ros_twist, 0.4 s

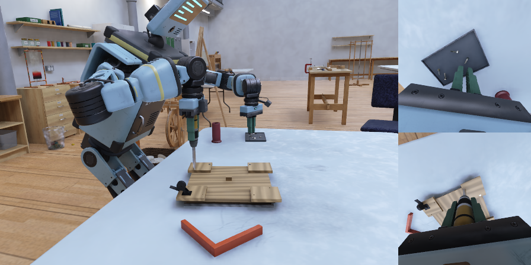R 396 -344 148, -2 0 -100, 1 100 0, 30. L 508 178 41, 0 1 -100, -54 -84 -1, 9. Base. Camera 695 -1209 385, -30 92 -24, 95 30 -4

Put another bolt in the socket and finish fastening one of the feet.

right_twist: {linear: {x: -0.006, y: 0.005, z: -0.003}, angular: {x: 0.00, y: 0.00, z: 0.00}}
right_gripper: {position: 0.000}
left_twist: {linear: {x: 0.000, y: 0.000, z: 0.000}, angular: {x: 0.00, y: 0.00, z: 0.00}}
left_gripper: {position: 0.010}
cmd_vel: {linear: {x: 0.000, y: 0.000}, angular: {z: 0.000}}
